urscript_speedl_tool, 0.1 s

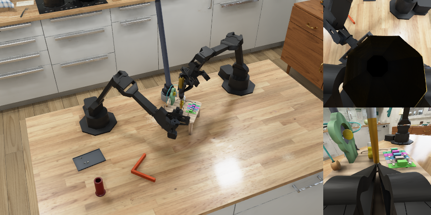R 87 1198 1458, 32 27 91, 94 2 -34, 2. L 87 1060 1462, -47 87 -14, -34 -3 94, 28. Camera 1310, -1 63 78, 100 1 0

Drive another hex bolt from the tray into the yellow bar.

speedl(in_tool([0.000, 0.000, 0.000, 0.00, 0.00, 0.00]), a=5) # right
rq_move(255) # right
speedl(in_tool([0.000, 0.000, 0.000, 0.00, 0.00, 0.00]), a=5) # left
rq_move(168) # left
